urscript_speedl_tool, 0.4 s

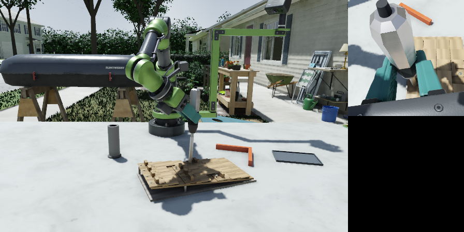R 56 185 750, 65 64 41, 53 0 -85, 30. Camera 359, 0 24 97, 100 -1 0

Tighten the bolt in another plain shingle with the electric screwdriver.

speedl(in_tool([0.047, 0.002, 0.063, 0.01, -0.55, -0.01]), a=5)
rq_move(252)
